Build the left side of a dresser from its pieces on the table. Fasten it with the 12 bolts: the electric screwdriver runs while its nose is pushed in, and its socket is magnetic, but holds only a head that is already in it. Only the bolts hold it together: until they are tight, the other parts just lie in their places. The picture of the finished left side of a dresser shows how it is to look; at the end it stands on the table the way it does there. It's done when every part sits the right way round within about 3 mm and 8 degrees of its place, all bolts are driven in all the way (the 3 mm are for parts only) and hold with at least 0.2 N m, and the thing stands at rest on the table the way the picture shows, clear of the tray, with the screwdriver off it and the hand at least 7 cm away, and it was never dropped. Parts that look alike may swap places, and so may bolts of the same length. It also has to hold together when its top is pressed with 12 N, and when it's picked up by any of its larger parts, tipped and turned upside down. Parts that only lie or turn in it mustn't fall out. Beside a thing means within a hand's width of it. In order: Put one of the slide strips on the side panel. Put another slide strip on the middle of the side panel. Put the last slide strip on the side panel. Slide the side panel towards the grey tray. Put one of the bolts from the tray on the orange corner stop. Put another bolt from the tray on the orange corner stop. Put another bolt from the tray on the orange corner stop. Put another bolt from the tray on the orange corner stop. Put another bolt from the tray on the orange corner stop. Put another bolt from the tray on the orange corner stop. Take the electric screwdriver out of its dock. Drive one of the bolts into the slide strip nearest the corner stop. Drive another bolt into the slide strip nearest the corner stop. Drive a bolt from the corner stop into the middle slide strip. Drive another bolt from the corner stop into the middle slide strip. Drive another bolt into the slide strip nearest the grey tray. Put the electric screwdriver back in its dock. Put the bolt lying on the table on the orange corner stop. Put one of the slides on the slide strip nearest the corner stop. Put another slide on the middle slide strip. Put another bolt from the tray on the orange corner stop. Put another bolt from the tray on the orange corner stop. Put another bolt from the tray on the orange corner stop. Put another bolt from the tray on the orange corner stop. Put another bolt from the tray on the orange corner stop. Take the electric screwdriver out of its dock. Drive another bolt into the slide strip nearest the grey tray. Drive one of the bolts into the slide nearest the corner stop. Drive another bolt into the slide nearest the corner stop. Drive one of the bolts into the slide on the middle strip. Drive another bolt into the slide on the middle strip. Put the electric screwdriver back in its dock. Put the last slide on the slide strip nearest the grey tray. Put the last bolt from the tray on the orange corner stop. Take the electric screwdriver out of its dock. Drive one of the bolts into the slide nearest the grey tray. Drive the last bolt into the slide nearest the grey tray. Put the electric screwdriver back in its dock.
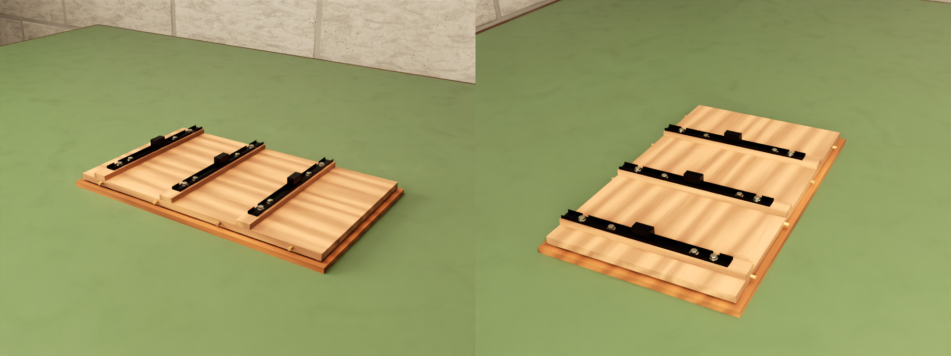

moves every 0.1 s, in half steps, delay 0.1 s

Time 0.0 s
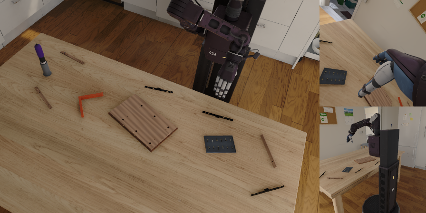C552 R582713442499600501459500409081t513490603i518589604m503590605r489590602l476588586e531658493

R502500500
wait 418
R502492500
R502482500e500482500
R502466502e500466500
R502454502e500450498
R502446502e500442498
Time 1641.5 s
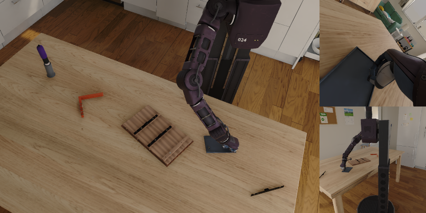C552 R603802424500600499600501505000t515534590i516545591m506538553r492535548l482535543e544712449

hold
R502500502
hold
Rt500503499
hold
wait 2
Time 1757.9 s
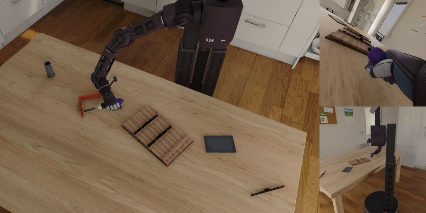C552 R464804477535589472537459417000t530551588i517530565m504528563r493525561l482524557e471722526

hold
R500498500
R496498500m500508477r499510478
hold
R498498500
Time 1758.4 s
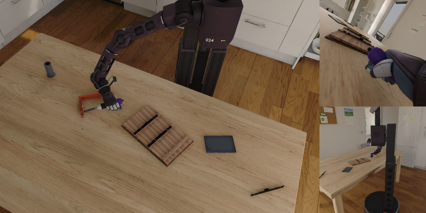C552 R464804477536589473537460416000t530551588i517530565m504528563r493524560l482523556e472723525

R498498498
hold
R500498500m501508477
R500498500l501510481
R500500500
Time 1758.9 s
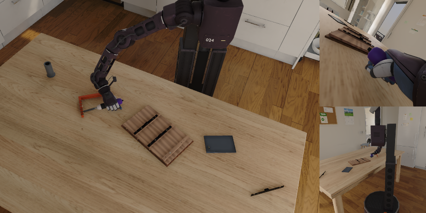C552 R464804477535589473537460416000t530551588i517530565m505528563r493523559l482523556e472724525

Rl501510482
R500496500
R500494498500500500500l500512482
hold
hold
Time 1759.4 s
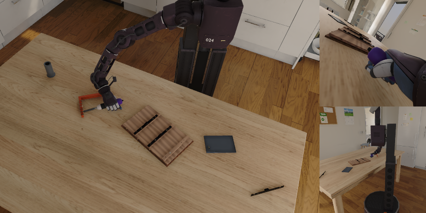C552 R463804477535589472537460416000t530551588i517530565m505528563r493523559l482523556e472724525

R502496500
hold
Rm500508477
hold
hold
hold
Ri500508478
Rr499510479
hold
Rl500512482
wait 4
Rl500512483
Ri501507477
Ri501508478
hold
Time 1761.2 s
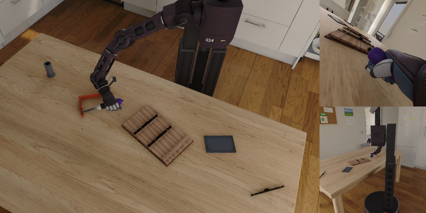C552 R463804477536589472537459416000t530551588i516530565m505528563r493523559l482524556e472724525

Rl499511482
hold
R504496500
hold
R506496502
R506496502m500508477
R508494501r499510480l500511483
R510494501
